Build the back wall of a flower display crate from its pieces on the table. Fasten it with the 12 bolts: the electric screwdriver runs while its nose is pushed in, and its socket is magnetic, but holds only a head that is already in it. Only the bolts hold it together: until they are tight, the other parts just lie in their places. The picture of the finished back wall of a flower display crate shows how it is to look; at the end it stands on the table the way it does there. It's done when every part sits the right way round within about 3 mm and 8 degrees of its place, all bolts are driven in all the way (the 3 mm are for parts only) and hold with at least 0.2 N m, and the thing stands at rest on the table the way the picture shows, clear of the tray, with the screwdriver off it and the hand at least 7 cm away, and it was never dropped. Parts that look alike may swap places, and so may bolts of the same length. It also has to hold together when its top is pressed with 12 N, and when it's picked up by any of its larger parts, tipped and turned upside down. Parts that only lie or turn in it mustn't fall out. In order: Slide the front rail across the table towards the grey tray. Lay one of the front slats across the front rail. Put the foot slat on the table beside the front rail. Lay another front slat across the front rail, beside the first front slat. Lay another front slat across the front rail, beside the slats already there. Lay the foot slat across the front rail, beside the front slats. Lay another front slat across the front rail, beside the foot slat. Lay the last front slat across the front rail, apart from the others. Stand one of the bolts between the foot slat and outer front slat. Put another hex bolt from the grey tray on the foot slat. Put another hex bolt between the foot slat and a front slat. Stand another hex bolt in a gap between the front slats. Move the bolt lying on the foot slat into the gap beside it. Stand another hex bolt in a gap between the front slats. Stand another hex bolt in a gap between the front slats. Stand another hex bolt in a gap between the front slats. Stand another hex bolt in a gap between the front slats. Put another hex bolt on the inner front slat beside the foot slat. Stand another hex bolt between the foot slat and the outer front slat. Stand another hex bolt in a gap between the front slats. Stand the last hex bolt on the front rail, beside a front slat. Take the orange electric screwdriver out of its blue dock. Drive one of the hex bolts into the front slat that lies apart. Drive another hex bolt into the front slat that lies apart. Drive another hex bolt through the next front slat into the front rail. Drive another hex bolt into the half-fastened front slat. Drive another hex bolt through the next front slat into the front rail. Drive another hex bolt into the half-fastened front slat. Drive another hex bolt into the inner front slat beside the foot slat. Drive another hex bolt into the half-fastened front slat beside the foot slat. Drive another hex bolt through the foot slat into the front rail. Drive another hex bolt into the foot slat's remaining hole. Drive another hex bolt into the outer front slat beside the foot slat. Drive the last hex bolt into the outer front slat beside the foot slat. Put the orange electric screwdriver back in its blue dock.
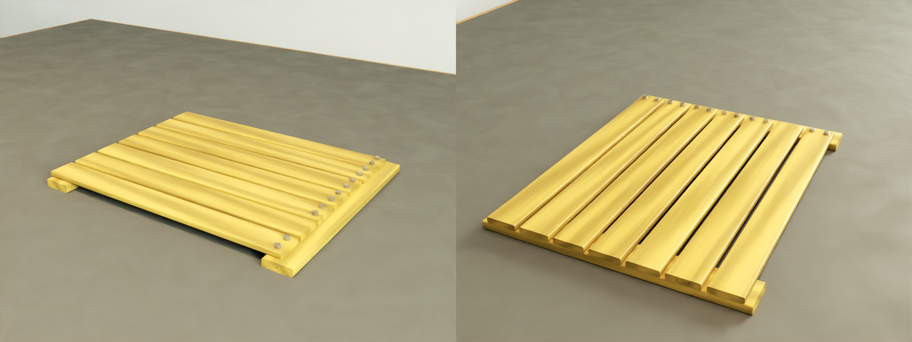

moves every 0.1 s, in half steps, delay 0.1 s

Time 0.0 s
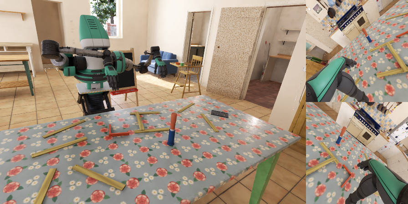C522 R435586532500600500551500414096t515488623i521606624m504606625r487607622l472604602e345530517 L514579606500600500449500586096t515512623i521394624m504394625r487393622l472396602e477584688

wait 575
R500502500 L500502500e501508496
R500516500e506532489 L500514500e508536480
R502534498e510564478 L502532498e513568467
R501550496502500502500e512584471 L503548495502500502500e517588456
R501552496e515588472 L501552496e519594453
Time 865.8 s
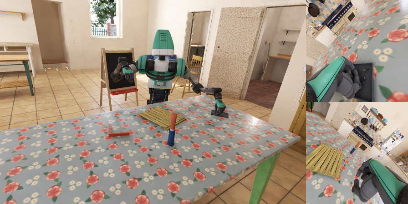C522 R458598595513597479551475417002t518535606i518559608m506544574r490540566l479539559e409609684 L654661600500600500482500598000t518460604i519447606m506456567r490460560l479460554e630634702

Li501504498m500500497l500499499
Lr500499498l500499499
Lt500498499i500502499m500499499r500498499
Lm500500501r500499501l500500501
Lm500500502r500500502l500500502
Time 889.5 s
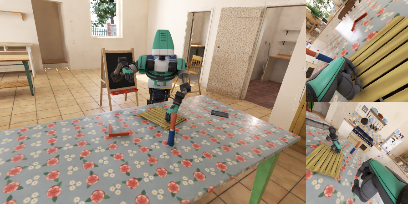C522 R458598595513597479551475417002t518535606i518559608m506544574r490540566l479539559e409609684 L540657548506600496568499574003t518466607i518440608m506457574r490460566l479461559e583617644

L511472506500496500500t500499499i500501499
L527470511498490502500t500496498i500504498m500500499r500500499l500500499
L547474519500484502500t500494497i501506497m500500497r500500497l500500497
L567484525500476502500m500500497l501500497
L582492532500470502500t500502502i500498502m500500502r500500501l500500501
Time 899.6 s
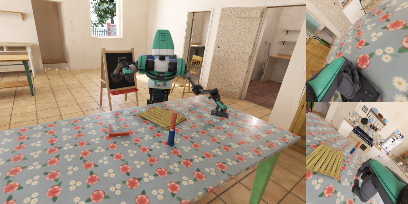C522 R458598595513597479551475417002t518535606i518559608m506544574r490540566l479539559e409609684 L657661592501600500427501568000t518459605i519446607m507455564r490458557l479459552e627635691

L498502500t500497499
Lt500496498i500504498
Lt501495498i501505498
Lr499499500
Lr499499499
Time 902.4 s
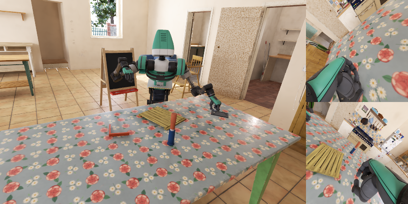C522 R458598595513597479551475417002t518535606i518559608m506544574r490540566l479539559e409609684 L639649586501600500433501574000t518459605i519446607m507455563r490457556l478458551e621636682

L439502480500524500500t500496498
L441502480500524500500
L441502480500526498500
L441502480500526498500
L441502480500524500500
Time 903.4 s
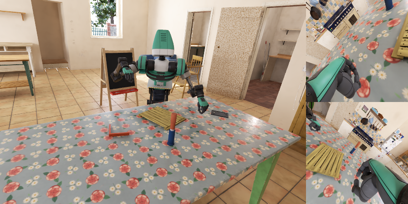C522 R458598595513597479551475417002t518535606i518559608m506544574r490540566l479539559e409609684 L605650574503600500476501597000t518459605i519446607m507455563r490457556l478458550e614636675

L441502480500524500500
L441502480500526500500
L439500480498526500500
L439500482498524498500
L439500482500524498500
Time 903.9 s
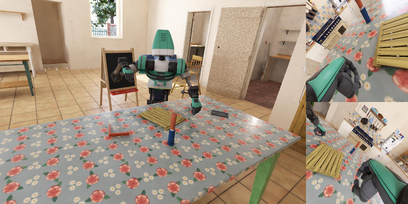C522 R458598595513597479551475417002t518535606i518559608m506544574r490540566l479539559e409609684 L589651569504600499499501600000t518459605i519446607m507455563r490457556l478458550e610635669

L441500482500524500500
L441500482500524500500
L441500482500526500500
L441500480500526500500
L441500480500524500500
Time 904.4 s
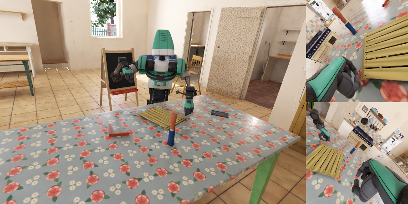C522 R458598595513597479551475417002t518535606i518559608m506544574r490540566l479539559e409609684 L574651564505600498520501598000t518459605i519446607m507455563r490457556l478458550e604633662

L441500480498524498500
L439500480498526498500
L441500480500524500500
L441500480500524500500
L441500480500526500500
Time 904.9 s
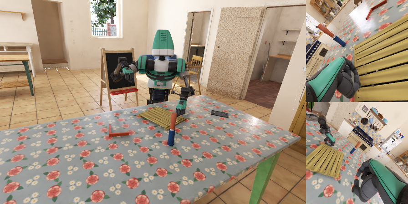C522 R458598595513597479551475417002t518535606i518559608m506544574r490540566l479539559e409609684 L557651558505600498544500590000t518459605i519446607m507455563r490457556l478458550e596629655

L439498480500526500500
L441500480498524500500
L445502481498522500500e480468474
L454502485500520500500
L467500489500514498500
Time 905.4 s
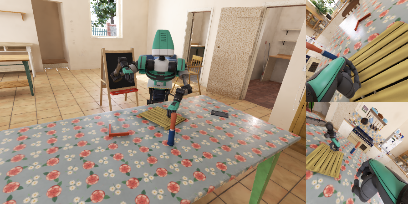C522 R458598595513597479550475417002t518535606i518559608m506544574r490540566l479539559e409609684 L542652553505600496561500579000t518459605i519446607m507455563r490457556l478458550e588622647

L476500493498510500500
L487498497
hold
L498498500500500500500
hold
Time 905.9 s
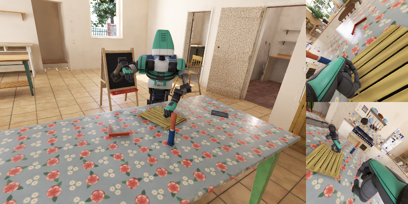C522 R458598595513597479551475417002t518535606i518559608m506544574r490540566l479539559e409609684 L536652551505600495567500574000t518459605i519446607m507455563r490457556l478458550e584619645

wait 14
Li501506496
hold
hold
hold
hold
hold
Lt500496499
hold
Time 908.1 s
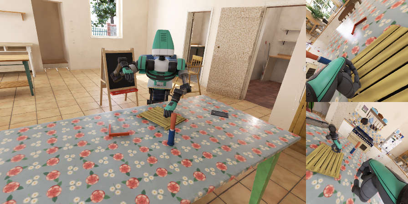C522 R458598595513597479551475417002t518535606i518559608m506544574r490540566l479539559e409609684 L536652551505600496568500574000t518459605i519446607m507455563r490457556l478458550e584619645

hold
hold
hold
hold
hold
hold
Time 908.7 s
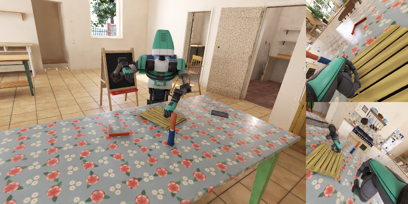C522 R458598595513597479551475417002t518535606i518559608m506544574r490540566l479539559e409609684 L536652551505600496568500574000t518459606i519446607m507455563r490457556l478458550e584619645

hold
L500502502
L498506502
L495512505
L493516506
L495518505
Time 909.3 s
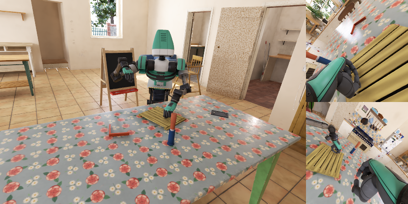C522 R458598595513597479551475417002t518535606i518559608m506544574r490540566l479539559e409609684 L536654552505600496568500574000t518459606i519446607m507455563r490457556l478458550e584619645

L499516504
L500512502
L500506500t500497499i501504497
Lt500499500i500501499
Lt500501500i500499500
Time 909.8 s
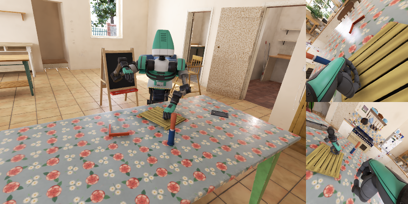C522 R458598595513597479551475417002t518535606i518559608m506544574r490540566l479539559e409609684 L535657552505600496568500574000t518459606i519446607m507455563r490457556l478458550e584621646

L500500502t500502500
Lt500503500i500498500
Lt500503500i500498500m500501503r500501502l500501501
Lt500503500i500498500m500501506r500501505l501501504
Li500498501l500501504
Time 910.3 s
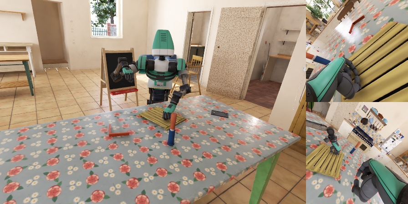C522 R458598595513597479551475417002t518535606i518559608m506544574r490540566l479539559e409609684 L535657552505600496568500574000t518461606i519444607m507455563r489457556l478459551e584621646

Lt500503501i499497501m499500506r500501506l500501505
Lt500503501i499497501m499500506r500501505l501501505
L500500500r500501504
Lt500502500m500500503l501501503
hold
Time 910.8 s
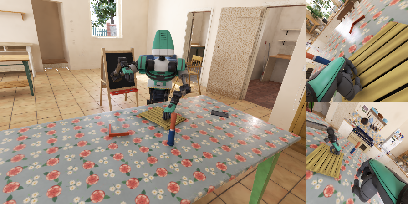C522 R458598595513597479551475417002t518535606i518559608m506544574r490540566l479539559e409609684 L535657552505600495567500574002t517465607i518440608m506456573r490459565l478461558e584621646

Lr500500501
hold
hold
hold
hold
hold
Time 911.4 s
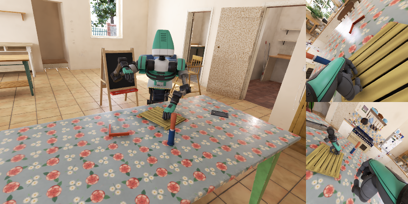C522 R458598595513597479551475417002t518535606i518559608m506544574r490540566l479539559e409609684 L535657552505600496567500574003t517466607i518440608m506456574r490460566l478461560e584621646

hold
hold
hold
hold
hold
hold
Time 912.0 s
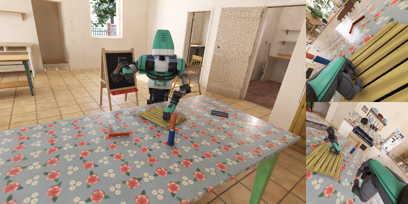C522 R458598595513597479551475417002t518535606i518559608m506544574r490540566l479539559e409609684 L535657552505600496567500574003t517466607i518440608m506456574r490460566l478461560e584621646

hold
hold
hold
hold
hold
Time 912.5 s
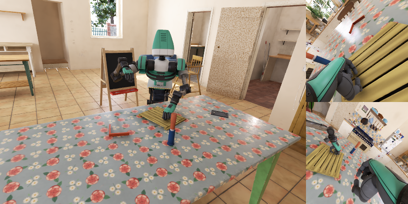C522 R458598595513597479551475417002t518535606i518559608m506544574r490540566l479539559e409609684 L535657552505600496567500574003t517466607i518440608m506456574r490460566l478461560e584621646

hold
hold
hold
hold
hold
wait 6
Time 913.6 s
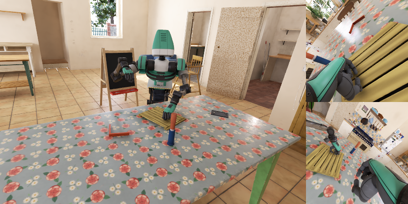C522 R458598595513597479551475417002t518535606i518559608m506544574r490540566l479539559e409609684 L535657552505600496567500574003t517466607i518440608m506456574r490460566l478461560e584621646

hold
hold
hold
hold
hold
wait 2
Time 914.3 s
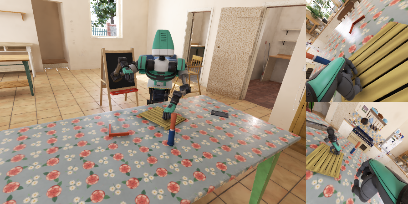C522 R458598595513597479551475417002t518535606i518559608m506544574r490540566l479539559e409609684 L535657552505600496567500574003t517466607i518440608m506456574r490460566l478461560e584621646

hold
hold
hold
hold
hold
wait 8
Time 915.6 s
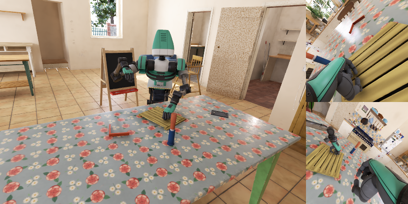C522 R458598595513597479551475417002t518535606i518559608m506544574r490540566l479539559e409609684 L535657552505600496567500574003t517466607i518440608m506456574r490460566l478461560e584621646

hold
hold
hold
hold
hold
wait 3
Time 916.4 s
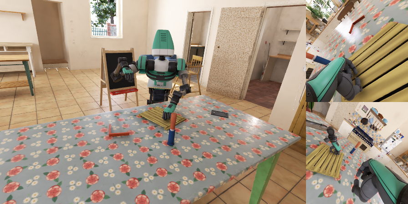C522 R458598595513597479551475417002t518535606i518559608m506544574r490540566l479539559e409609684 L535657552505600496567500574003t517466607i518440608m506456574r490460566l478461560e584621646

hold
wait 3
L500498500
L500494502
L500484502
L500472500t500499500i500501500
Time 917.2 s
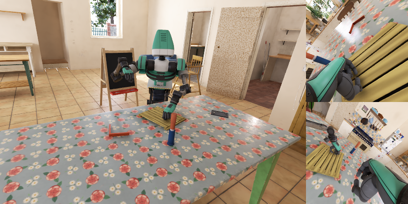C522 R458598595513597479550475417002t518535606i518559608m506544574r490540566l479539559e409609684 L535657552505600496568500574003t517466607i518440608m506456574r490460566l479461560e584621646

L500452500
L500434500
L498418500
L498408498
L498400498
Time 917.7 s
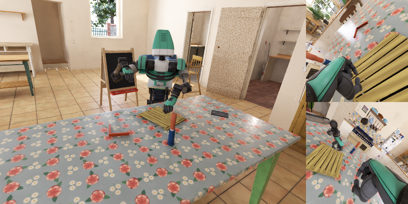C522 R458598595513597479551475417002t518535606i518559608m506544574r490540566l479539559e409609684 L535640552505600495567500574002t517466607i518441608m506456574r490460566l479461560e584617644

L500396502
L498394502
L498394502e495440478
L500398502
L505404503500498500500
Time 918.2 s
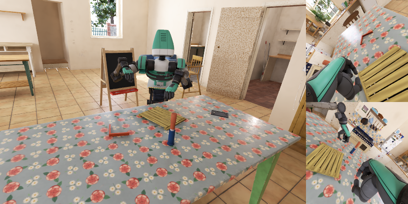C522 R458598595513597479551475417002t518535606i518559608m506544574r490540566l479539559e409609684 L534615552505600495568500574002t517465607i518441608m506456574r490460566l479461560e583604638

L513420505500492500500
L524438507498484500500e515472495
L537462511498474500500e537490500
L550480516500468500500
L557494519500464500500
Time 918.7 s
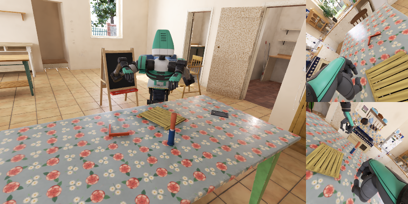C522 R458598595513597479551475417002t518535606i518559608m506544574r490540566l479539559e409609684 L541596555506600495556501583002t517465607i518441608m506456574r490460566l479461560e586594636

L557496519500462500500
L557500519500462502500
L559500518500462502500
L559502520500462500500
L557500521500462500500
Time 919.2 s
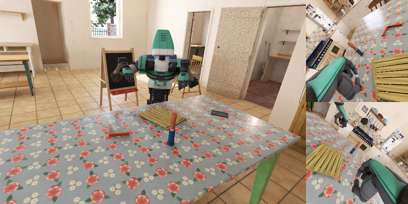C522 R458598595513597479551475417002t518535606i518559608m506544574r490540566l479539559e409609684 L556595560505600496524502597002t517465607i518441608m506456574r490460566l479461560e596600639

L557500521500460500500
L557500521500460500500
L557500521500462500500
L559500520500462500500
L559500520500462500500
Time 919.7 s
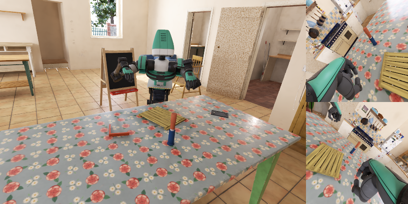C522 R458598595513597479551475417002t518535606i518559608m506544574r490540566l479539559e409609684 L572596565506600498488503599002t517465607i518441608m506456574r490460566l479461560e603604642

L557498519500462500500e526498509
L557500519500462500500
L557500521500460500500
L557500521500462500500e548472516
L557498521500462500500e574444523
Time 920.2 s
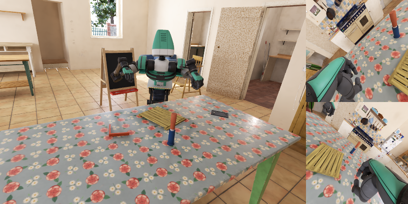C522 R458598595513597479551475417002t518535606i518559608m506544574r490540566l479539559e409609684 L588596571505600499453503588002t517465607i518441608m506456574r490460566l479461560e610604645

L562498522500462500500e576432529
L559500520500462502500e563436530
L559498520500460502500e553436530
L559500520500460502500e543442528
L559498518498462502500e536444527
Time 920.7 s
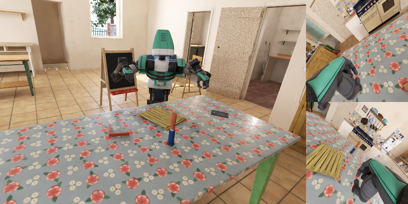C522 R458598595513597479550475417002t518535606i518559608m506544574r490540566l479539559e409609684 L602596576505600500427504569002t517465607i518441608m506456574r490460566l479461560e627589652

L557498521498462500500e530446526
L558500523500462500500e524450526
L558498523500462502500e520450526
L560498522500462502500e516454525
L560498522500460500500e511458522
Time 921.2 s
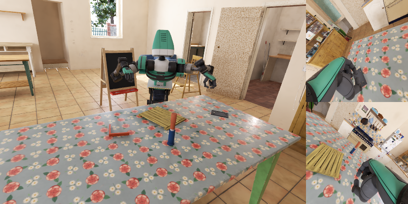C522 R458598595513597479551475417002t518535606i518559608m506544574r490540566l479539559e409609684 L618596581504600501408503538002t517465607i518441608m506456574r490460566l479461560e635575660

L559498520498460500500e508460519
Re500504498 L557500521498462500500e506464517
L557500521500462502500e503468516
Re499504496 L557498521500462502500e501472514
L557496521500462500500e498470511
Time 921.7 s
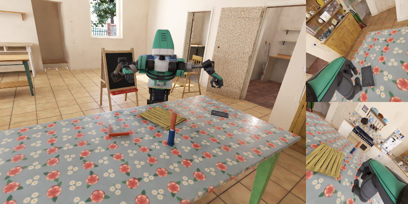C522 R458598595513597479550475417002t518535606i518559608m506544574r490540566l479539559e409609684 L635596587502600501400502499002t517465607i518441608m506456574r490460566l479461560e638565665

L559502520500462500500e495478505
Re500498500 L559496516498462500500e495476503
L557500519500460500500e494482501
L557496521500462500500e492480500
L560502522500462500500e491486496
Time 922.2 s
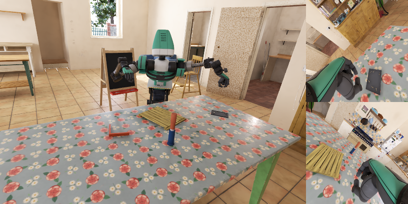C522 R458598595513597478550475417002t518535606i518559608m506544574r490540566l479539559e409609684 L650596592500600501407501464002t517465607i518441608m506456574r490460566l479461560e637558667

L559502518500462500500
L557500517498462500500e488490490
L551514518500466500500
L542522516500470500500
L531544512500478500500
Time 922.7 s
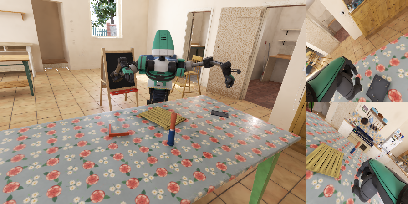C522 R458598595513597479551475417002t518535606i518559608m506544574r490540566l479539559e409610684 L664597597500600500422500437002t517465607i518441608m506456574r490460566l479461560e634556665

L522566508500488500500
L511584506500494500500
L501596504
L498602502
L500602500
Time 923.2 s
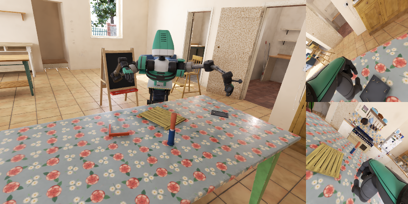C522 R458598595513597479551475417002t518535606i518559608m506544574r490540566l479539559e409610684 L669619599499600501430500428002t517465607i518441608m506456574r490460566l479461560e637564664

L500604502
L500602502
L500590500
L502576498
L502556500
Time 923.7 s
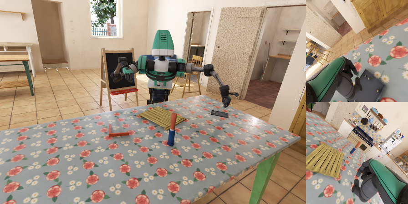C522 R458598595513597479551475417002t518535606i518559608m506544574r490540566l479539559e409610684 L669645599499600501430500428002t517465607i518441608m506456574r490460566l479461560e637574662

L500536500
L500516500
hold
hold
hold
hold
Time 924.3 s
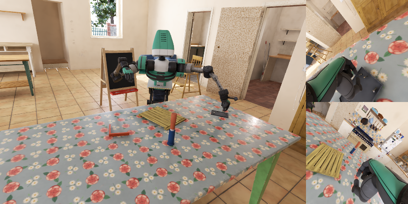C522 R458598595513597479551475417002t518535606i518559608m506544574r490540566l479539559e409610684 L670652599499600500430500428002t517465607i518441608m506456574r490460566l479461560e636578660

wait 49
L502504498500498498500
L503510493500496498500
L505520487498492500500
L511528483498490500500
L510528488500492500500
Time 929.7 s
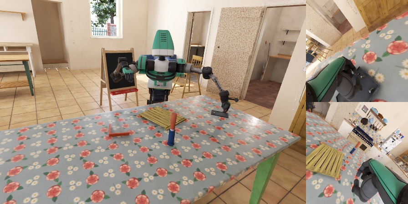C522 R458598595513597479550475417002t518535606i518559608m506544574r490540566l479539559e409610684 L671655597500600499434499425002t517465607i518441608m506456574r490460566l479461560e633580657

L505524495
L502518498
L500512498500500498500
L500508500
hold
